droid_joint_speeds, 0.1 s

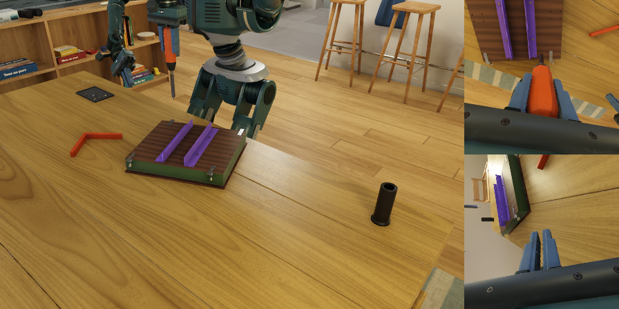R joints 43 84 -82 127 -50 17 -15, 337 -184 111, 32 79 -53, 22 -60 -76, 6. L joints 122 39 -105 110 -65 88 -104, 402 142 324, 0 -1 -100, 17 -99 1, 30. Torso joints 389. Base. Camera 1159 1033 661, -65 -55 -52, -65 76 0

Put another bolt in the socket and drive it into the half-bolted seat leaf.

[0.23, 0.16, -0.07, -0.14, -0.52, 0.35, 1.97, 0.93, -0.09, 0.50, -0.09, -0.13, -0.22, 0.12, -0.32, 0.99, 0.000, 0.000, 0.000, 0.00]
